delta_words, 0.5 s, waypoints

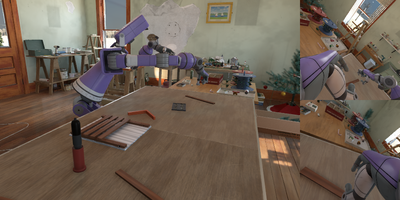R 407 358 1590, 0 100 0, 75 0 66, 22, tips 17 21 106, 17 73 107, 6 43 75, -10 40 66. L 178 145 1818, 27 34 -90, -91 -22 -36, 23, tips 17 -21 106, 17 -73 107, 6 -44 74, -10 -40 66. Base. Camera 1237, 1 29 96, 100 -2 0

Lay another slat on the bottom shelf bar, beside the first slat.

R down 124 away 2 tipaway 0 open 1t500500500i500500500m500500500r500500500 L right 0 open 1t500500500m500500500r500500499 B500500500
